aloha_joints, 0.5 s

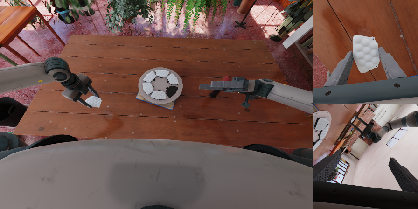R joints 47 75 -79 111 -3 55 119, 432 -218 271, 0 100 1, -50 0 87, 120. L joints 64 76 -86 131 -110 78 -53, 402 392 118, 1 1 -100, 94 -34 1, 64. Torso joints 760. Base. Camera 115 3 703, 43 2 -90, 5 -100 0
[1.115, 1.327, -1.503, 2.287, -1.917, 1.366, -0.924, 0.50, 0.814, 1.310, -1.378, 1.932, -0.053, 0.952, 2.076, 0.94, 0.760, 0.000, 0.000, 0.000]

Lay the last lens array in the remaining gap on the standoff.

[1.142, 0.980, -1.437, 2.301, -1.910, 1.563, -0.248, 0.42, 0.813, 1.310, -1.378, 1.933, -0.052, 0.952, 2.075, 0.94, 0.760, 0.000, 0.000, 0.000]
